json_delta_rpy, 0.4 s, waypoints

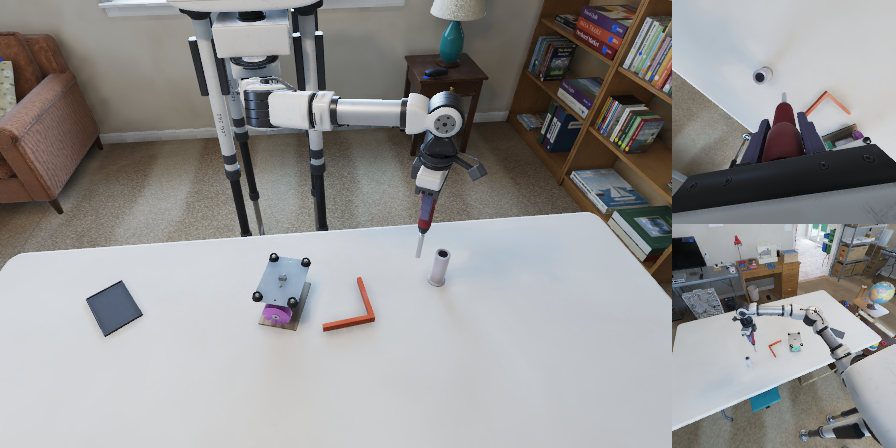R 724 381 287, -1 1 -100, 86 -51 -1, 37. Base. Camera 1349 125 851, -72 6 -69, 9 100 -1

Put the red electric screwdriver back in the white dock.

{"arm": {"position": {"x": -19.1, "y": 67.0, "z": -18.3}, "rotation": {"roll": 0.1, "pitch": -0.2, "yaw": 0.0}, "grip": 0.25}, "base": {"forward": -0.1, "left": 0.2, "turn_left": 0.0}}
